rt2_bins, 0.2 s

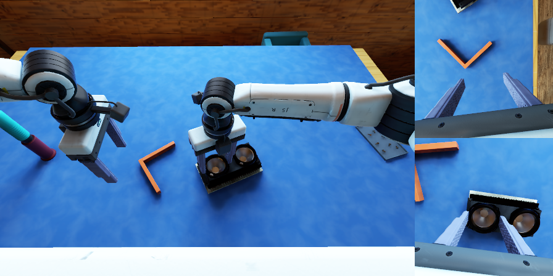R 410 -25 72, -3 -1 -100, 39 -92 0, 72. L 380 232 148, -1 0 -100, -100 -2 1, 91. Base. Head 0 56. Camera 141 0 603, 56 0 -83, 0 -100 0

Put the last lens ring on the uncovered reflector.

0 129 128 126 128 128 128 121 128 128 128 128 128 128 74 128 128 128 128 128
